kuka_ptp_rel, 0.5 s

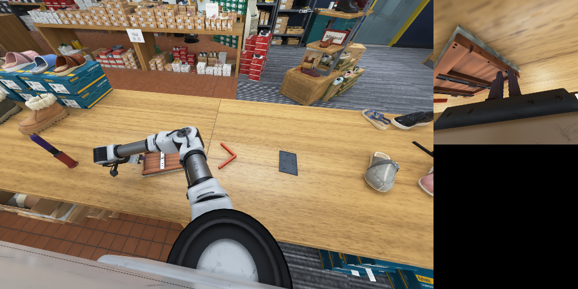R joints -21 80 -102 80 -129 90 113, 631 490 46, 54 -8 -84, 11 99 -2, 11. Torso joints 673. Base. Head 9 50. Camera 246 12 700, 64 10 -77, 16 -99 0

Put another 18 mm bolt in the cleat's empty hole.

PTP_REL {A1 8.59, A2 2.02, A3 -0.88, A4 11.67, A5 -0.24, A6 2.73, A7 1.75}
